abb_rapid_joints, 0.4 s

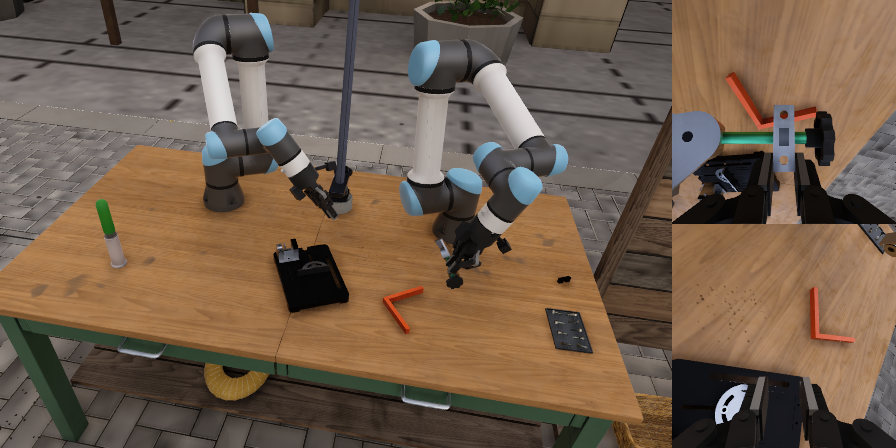R joints 28 -5 125 143 59 82, 360 27 231, 5 60 -80, 74 52 44, 24. L joints -25 -7 116 99 69 -103, 495 383 218, 0 -40 -92, 97 22 -10, 15. Camera 1505 226 1048, -79 -12 -60, -18 98 3
T_ROB_R: MoveAbsJ [27.8,-4.6,125.4,143.0,59.5,82.5], vmax, fine, tool0;
T_ROB_R: g_MoveTo 24.4;
T_ROB_L: MoveAbsJ [-25.4,-6.9,116.0,98.6,69.2,-103.4], vmax, fine, tool0;
T_ROB_L: g_MoveTo 15.5;

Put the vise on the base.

T_ROB_R: MoveAbsJ [27.1,7.7,126.9,180.9,40.2,89.9], vmax, fine, tool0;
T_ROB_L: MoveAbsJ [-30.2,-7.5,111.5,72.7,53.9,-111.3], vmax, fine, tool0;
T_ROB_L: g_MoveTo 0.0;
